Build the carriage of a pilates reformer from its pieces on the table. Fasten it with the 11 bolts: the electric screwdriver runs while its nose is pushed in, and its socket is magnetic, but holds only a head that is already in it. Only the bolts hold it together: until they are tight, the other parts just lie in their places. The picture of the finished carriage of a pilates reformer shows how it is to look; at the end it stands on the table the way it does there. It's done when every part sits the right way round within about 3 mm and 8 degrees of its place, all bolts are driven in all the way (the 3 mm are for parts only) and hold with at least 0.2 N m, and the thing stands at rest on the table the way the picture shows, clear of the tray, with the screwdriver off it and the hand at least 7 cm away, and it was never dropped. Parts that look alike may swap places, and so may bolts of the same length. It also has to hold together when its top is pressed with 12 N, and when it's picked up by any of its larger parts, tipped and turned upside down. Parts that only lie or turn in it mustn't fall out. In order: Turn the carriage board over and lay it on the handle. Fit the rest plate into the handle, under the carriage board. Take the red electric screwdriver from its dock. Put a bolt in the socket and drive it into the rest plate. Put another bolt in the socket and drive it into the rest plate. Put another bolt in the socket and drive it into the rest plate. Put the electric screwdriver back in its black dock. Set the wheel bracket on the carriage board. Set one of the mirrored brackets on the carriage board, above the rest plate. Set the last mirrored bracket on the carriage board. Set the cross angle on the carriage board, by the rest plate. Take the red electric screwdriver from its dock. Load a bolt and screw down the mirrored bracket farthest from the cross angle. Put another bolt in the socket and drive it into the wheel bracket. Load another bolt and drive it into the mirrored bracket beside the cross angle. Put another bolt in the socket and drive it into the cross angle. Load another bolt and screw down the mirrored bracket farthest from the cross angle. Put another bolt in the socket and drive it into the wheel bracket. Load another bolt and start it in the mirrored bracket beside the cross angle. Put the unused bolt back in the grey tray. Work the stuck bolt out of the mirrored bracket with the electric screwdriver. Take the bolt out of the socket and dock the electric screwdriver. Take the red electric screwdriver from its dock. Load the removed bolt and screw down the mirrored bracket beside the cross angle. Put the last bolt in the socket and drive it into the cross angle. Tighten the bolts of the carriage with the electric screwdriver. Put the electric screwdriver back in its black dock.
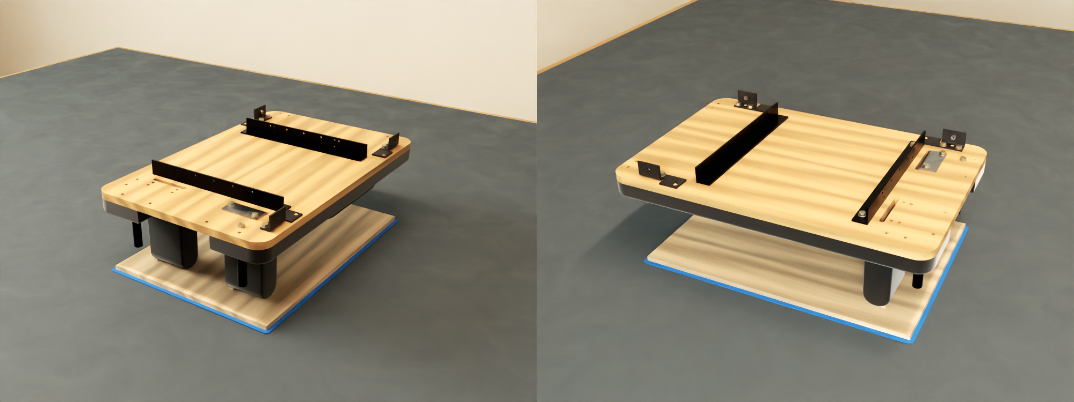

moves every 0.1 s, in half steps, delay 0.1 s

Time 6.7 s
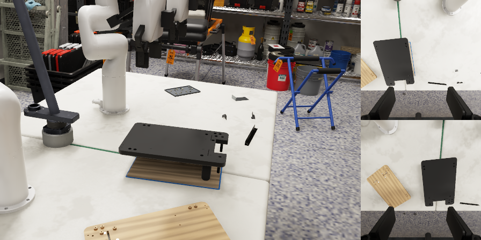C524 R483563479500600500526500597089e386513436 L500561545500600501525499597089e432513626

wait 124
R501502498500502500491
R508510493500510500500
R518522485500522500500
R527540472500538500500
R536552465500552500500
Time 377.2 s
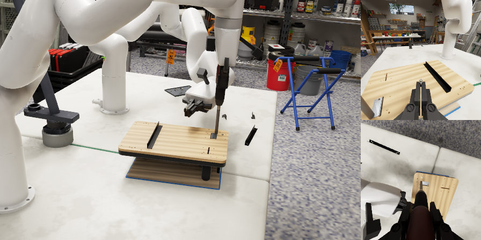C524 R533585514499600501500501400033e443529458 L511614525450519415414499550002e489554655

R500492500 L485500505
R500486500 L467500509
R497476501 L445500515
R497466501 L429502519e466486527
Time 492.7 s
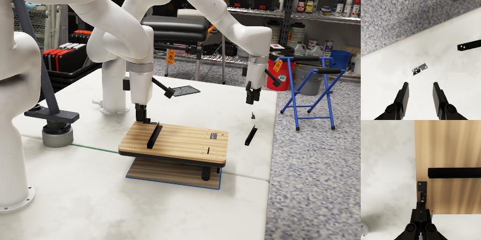C524 R472624531501600499484500401001e414514458 L580633611500600499442499418045e484530593

hold
hold
hold
hold
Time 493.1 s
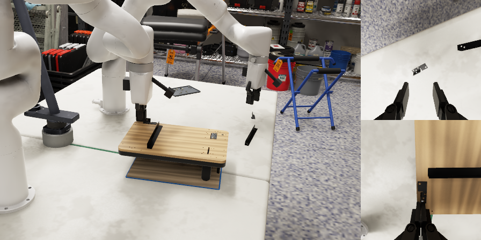C524 R472624531501600500484500401001e414514458 L580633611500600499442499418045e484530593

hold
hold
hold
hold
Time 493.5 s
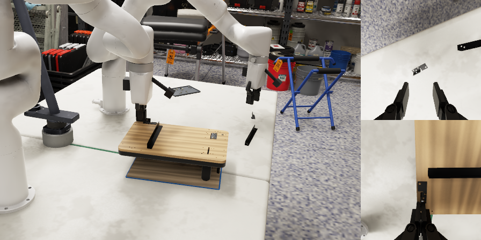C524 R472624531501600500484500401001e414514458 L580633611500600499442499418045e484530593

hold
hold
hold
hold
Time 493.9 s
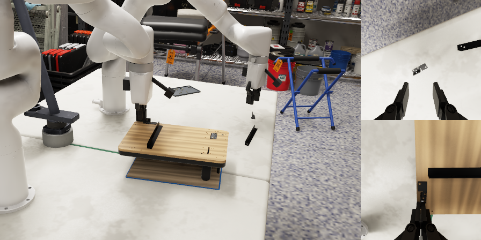C524 R472624531501600500484500401001e414514458 L580633611500600499442499418045e484530593

hold
hold
hold
hold
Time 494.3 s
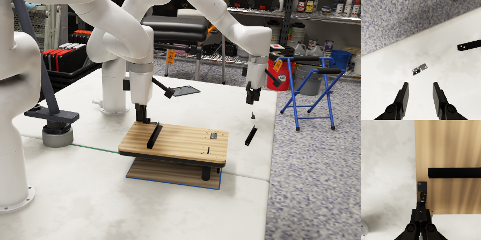C524 R472624531501600500484500401001e414514458 L580633611500600499442499418045e484530593

hold
hold
hold
hold
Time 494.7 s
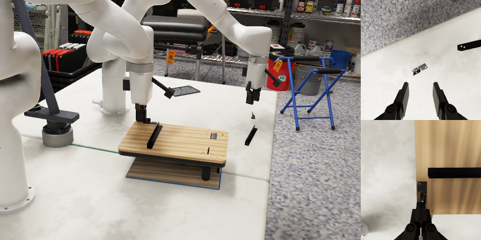C524 R472624531501600500484500401001e414514458 L580633611500600499442499418045e484530593

hold
hold
hold
hold
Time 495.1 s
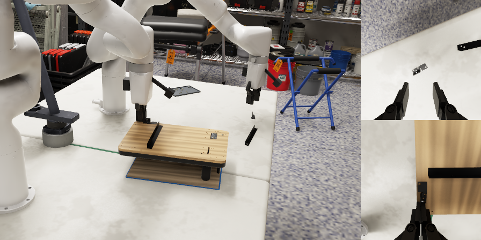C524 R472624531501600500484500401001e414514458 L580633611500600499442499418045e484530593

hold
hold
hold
hold
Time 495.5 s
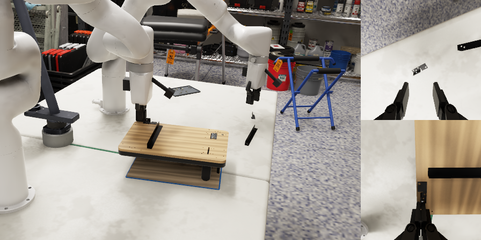C524 R472624531501600500484500401001e414514458 L580633611500600499442499418045e484530593

hold
hold
hold
hold
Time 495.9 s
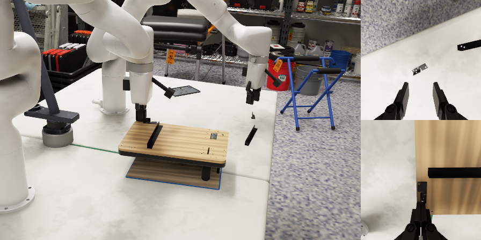C524 R472624531501600500484500401001e414514458 L580633611500600499442499418045e484530593

hold
hold
hold
R498502499502498501500
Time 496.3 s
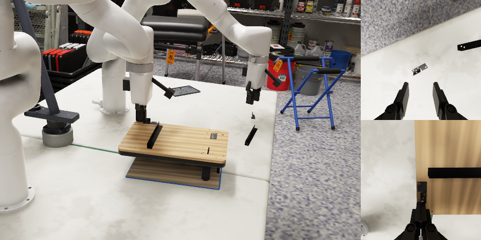C524 R472624531501600500484500401001e414514458 L580633611500600499442499418045e484530593

R499500497
R498498499502498504500
hold
hold
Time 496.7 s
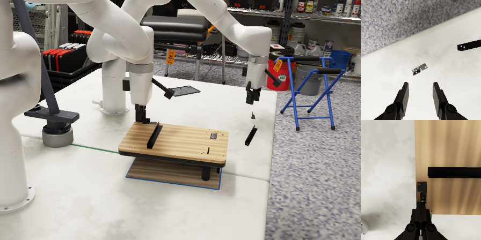C524 R472624530499600501485501401001e414514458 L580633611500600499442499418045e484530593

hold
hold
hold
hold
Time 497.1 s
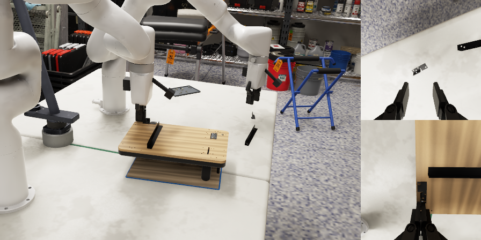C524 R472624530499600501485501401001e414514458 L580633611500600499442499418045e484530593

hold
hold
hold
hold
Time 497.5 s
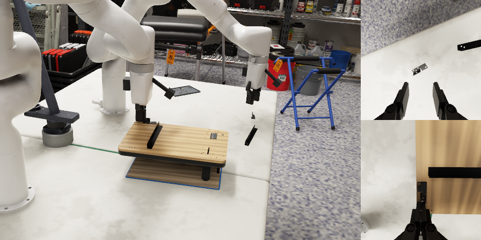C524 R472624530499600501485501401001e414514458 L580633611500600499442499418045e484530593

hold
hold
hold
hold
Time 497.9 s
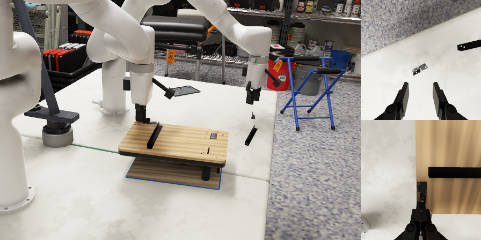C524 R472624530499600501485501401001e414514458 L580633611500600499442499418045e484530593

hold
hold
hold
hold
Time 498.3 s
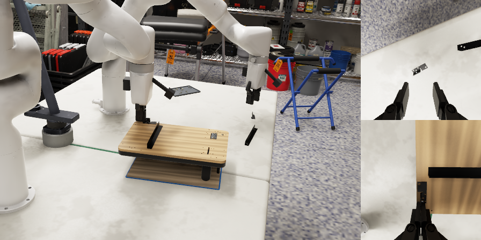C524 R472624530499600501485501401001e414514458 L580633611500600499442499418045e484530593

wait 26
R500500500501500503500e511502493
R502500501500502504500
R503500499500502504500
hold
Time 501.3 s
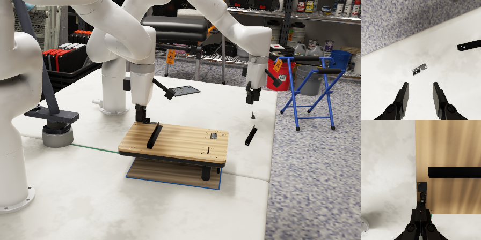C524 R472624531497600501484501401001e416514456 L580633611500600499442499418045e484530593

R500502500
R500504500
hold
R500502500
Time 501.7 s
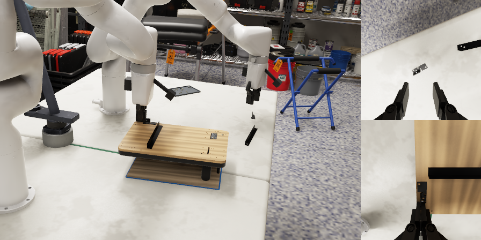C524 R472624530496600501484500401001e417515456 L580633611500600499442499418045e484530593

hold
hold
hold
hold
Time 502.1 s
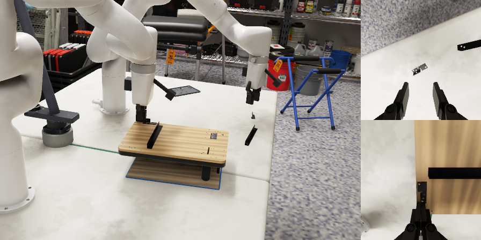C524 R472624531496600501484500401001e417515456 L580633611500600499442499418045e484530593

hold
hold
hold
hold
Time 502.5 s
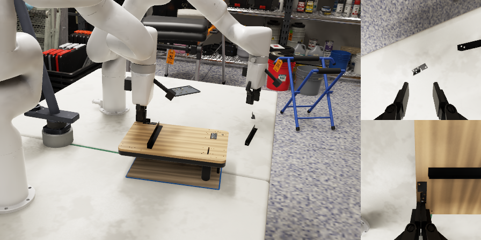C524 R472624531496600501484500401001e417515456 L580633611500600499442499418045e484530593

hold
hold
hold
hold
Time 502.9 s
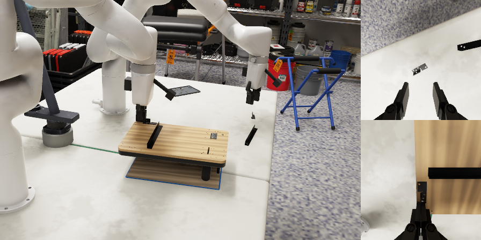C524 R472624531496600501484500401001e417515456 L580633611500600499442499418045e484530593

hold
hold
hold
hold
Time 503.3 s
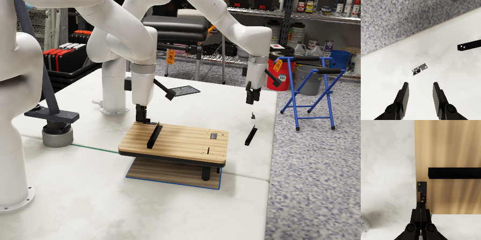C524 R472624531496600501484500401001e417515456 L580633611500600499442499418045e484530593

hold
hold
hold
hold
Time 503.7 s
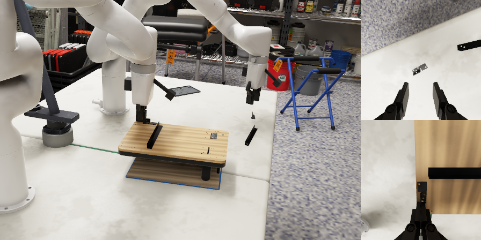C524 R472624531496600501484500401001e417515456 L580633611500600499442499418045e484530593

hold
hold
hold
hold
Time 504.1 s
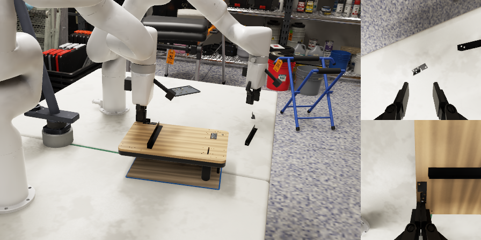C524 R472624531496600501484500401001e417515456 L580633611500600499442499418045e484530593

hold
hold
hold
hold
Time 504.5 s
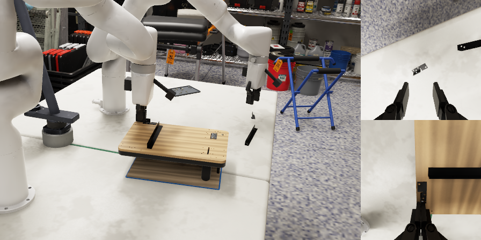C524 R472624531496600501484500401001e417515456 L580633611500600499442499418045e484530593

hold
hold
hold
hold
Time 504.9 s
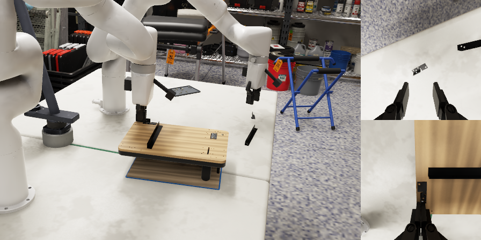C524 R472624531496600501484500401001e417515456 L580633611500600499442499418045e484530593

hold
hold
hold
hold
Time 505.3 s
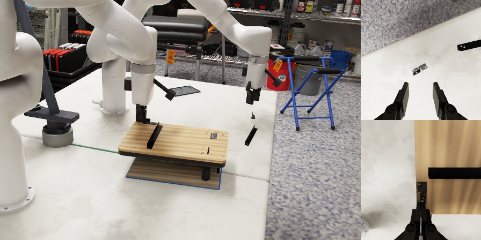C524 R472624530496600501484500401001e417515456 L580633611500600499442499418045e484530593

hold
hold
hold
hold
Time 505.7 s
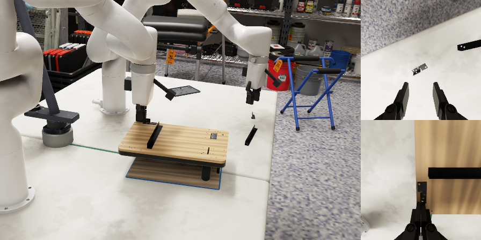C524 R472624531496600501484500401001e417515456 L580633611500600499442499418045e484530593

hold
hold
hold
hold
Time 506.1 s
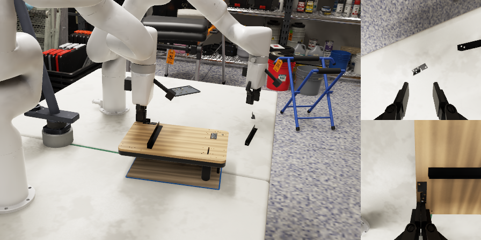C524 R472624531496600501484500401001e417515456 L580633611500600499442499418045e484530593

hold
hold
hold
hold
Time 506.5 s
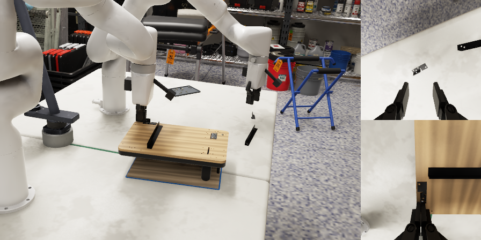C524 R472624531496600501484500401001e417515456 L580633611500600499442499418045e484530593

hold
hold
hold
hold
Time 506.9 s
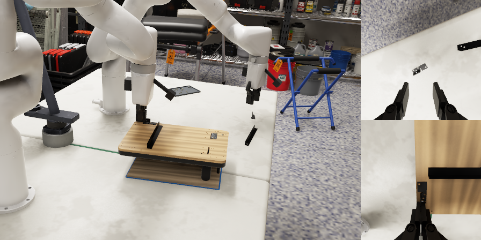C524 R472624531496600501484500401001e417515456 L580633611500600499442499418045e484530593

hold
hold
hold
hold
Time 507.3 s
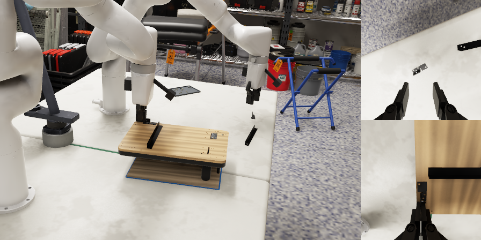C524 R472624530496600501484500401001e417515456 L580633611500600499442499418045e484530593

hold
hold
hold
hold
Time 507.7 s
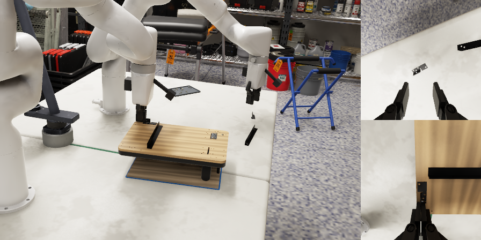C524 R472624531496600501484500401001e417515456 L580633611500600499442499418045e484530593

hold
hold
hold
hold
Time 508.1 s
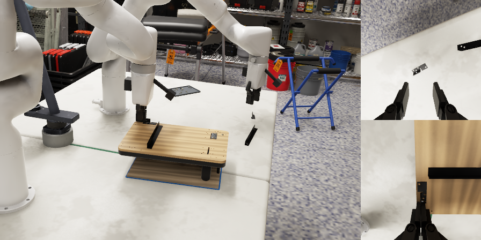C524 R472624530496600501484500401001e417515456 L580633611500600499442499418045e484530593

hold
hold
hold
hold
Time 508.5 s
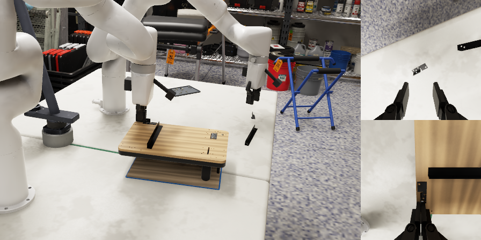C524 R472624530496600501484500401001e417515456 L580633611500600499442499418045e484530593

hold
hold
hold
hold
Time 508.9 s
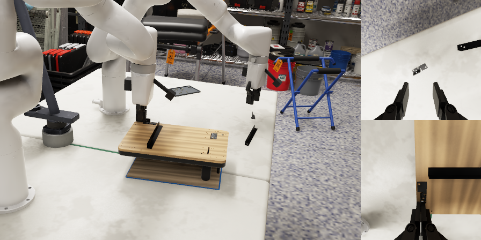C524 R472624531496600501484500401001e417515456 L580633611500600499442499418045e484530593

hold
hold
hold
hold
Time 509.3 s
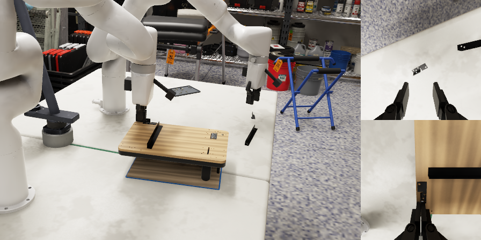C524 R472624531496600501484500401001e417515456 L580633611500600499442499418045e484530593

hold
hold
hold
hold
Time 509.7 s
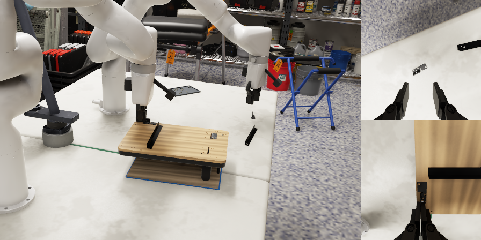C524 R472624530496600501484500401001e417515456 L580633611500600499442499418045e484530593

hold
hold
hold
R500502500502500501514 L500500500500500500466
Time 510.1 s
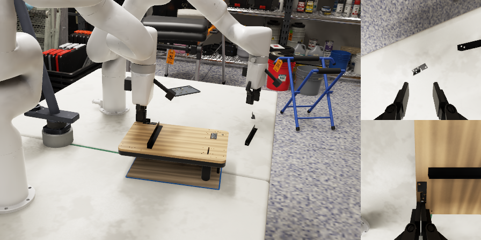C524 R472624530496600501484500401001e417515456 L580633611500600499442499418045e484530593

R500502500502500501504 L502500501500508500500
L502502504500518500500
R500498500 L503504506500530500500
R500490500 L504506509500542500500
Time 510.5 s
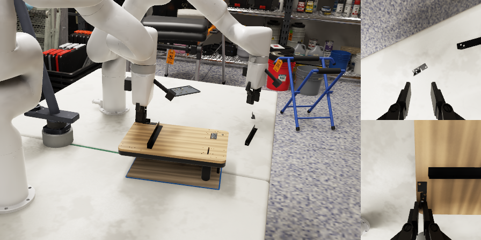C524 R472624530496600502484501401010e417514456 L580634612500600499433499426024e485530594

R500482500500500500500 L505506512500556500500
R501474498 L506508517500564500500
R499464493500502500500 L507508516500568500500
R496462484499504502535 L506508513500568500500e509504512
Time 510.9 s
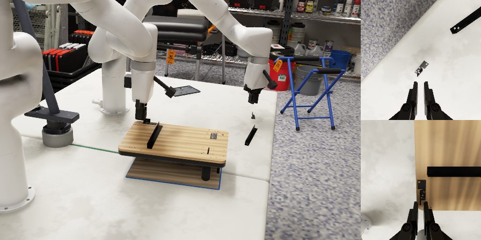C524 R472620530496600502484501401010e409513459 L581635614499600499410499457011e486531598

R487468470499508502500 L506510513500562500500
R482480451499514502500 L505516512500552500500
R473490434500520500500 L503520511500538500500
R468496415500526500500 L501520505498528499500
